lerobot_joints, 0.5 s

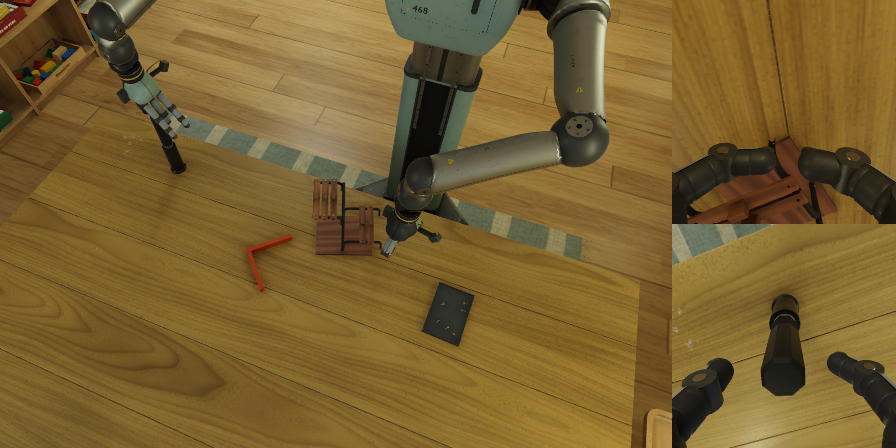R joints 109 73 -131 63 -76 15 5, 424 -675 223, -8 2 -100, 26 97 -1, 64, tips 0 -44 146, 23 100 131, 0 37 147, -23 100 132. L joints 78 19 -108 90 -63 -11 -33, 491 43 91, 3 -8 -100, 98 -22 4, 13, tips 0 18 127, 23 -95 135, 0 -13 127, -23 -93 137. Torso joints 836. Base. Camera 1106 123 1143, -50 -20 -85, -37 93 0
{"right_j1.pos": 108.6, "right_j2.pos": 73.0, "right_j3.pos": -131.2, "right_j4.pos": 63.1, "right_j5.pos": -76.0, "right_j6.pos": 15.2, "right_j7.pos": 4.5, "right_grip.pos": 51, "right_thumb_x.pos": 0.0, "right_thumb_y.pos": -44.5, "right_thumb_z.pos": 146.4, "right_index_x.pos": 23.0, "right_index_y.pos": 100.1, "right_index_z.pos": 131.1, "right_middle_x.pos": 0.0, "right_middle_y.pos": 37.4, "right_middle_z.pos": 147.2, "right_ring_x.pos": -23.0, "right_ring_y.pos": 99.8, "right_ring_z.pos": 131.7, "left_j1.pos": 77.9, "left_j2.pos": 18.5, "left_j3.pos": -108.1, "left_j4.pos": 89.8, "left_j5.pos": -62.7, "left_j6.pos": -11.4, "left_j7.pos": -32.6, "left_grip.pos": 10, "left_thumb_x.pos": 0.0, "left_thumb_y.pos": 17.7, "left_thumb_z.pos": 126.7, "left_index_x.pos": 23.0, "left_index_y.pos": -95.5, "left_index_z.pos": 135.0, "left_middle_x.pos": 0.0, "left_middle_y.pos": -12.7, "left_middle_z.pos": 127.0, "left_ring_x.pos": -23.0, "left_ring_y.pos": -92.7, "left_ring_z.pos": 137.4, "t1.pos": 836.1, "forward.pos": 0.0, "left.pos": 0.0, "turn_left.pos": 0.0}

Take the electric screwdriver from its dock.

{"right_j1.pos": 98.2, "right_j2.pos": 71.9, "right_j3.pos": -126.5, "right_j4.pos": 60.6, "right_j5.pos": -70.4, "right_j6.pos": 15.9, "right_j7.pos": 5.1, "right_grip.pos": 52, "right_thumb_x.pos": 0.0, "right_thumb_y.pos": -42.1, "right_thumb_z.pos": 145.4, "right_index_x.pos": 23.0, "right_index_y.pos": 102.5, "right_index_z.pos": 128.8, "right_middle_x.pos": 0.0, "right_middle_y.pos": 40.9, "right_middle_z.pos": 146.8, "right_ring_x.pos": -23.0, "right_ring_y.pos": 103.0, "right_ring_z.pos": 128.8, "left_j1.pos": 82.4, "left_j2.pos": 19.5, "left_j3.pos": -119.3, "left_j4.pos": 78.0, "left_j5.pos": -57.2, "left_j6.pos": -2.1, "left_j7.pos": -78.2, "left_grip.pos": 12, "left_thumb_x.pos": 0.0, "left_thumb_y.pos": 16.8, "left_thumb_z.pos": 129.2, "left_index_x.pos": 23.0, "left_index_y.pos": -102.6, "left_index_z.pos": 129.4, "left_middle_x.pos": 0.0, "left_middle_y.pos": -15.4, "left_middle_z.pos": 130.6, "left_ring_x.pos": -23.0, "left_ring_y.pos": -103.1, "left_ring_z.pos": 128.6, "t1.pos": 836.5, "forward.pos": 0.1, "left.pos": -0.1, "turn_left.pos": 0.0}
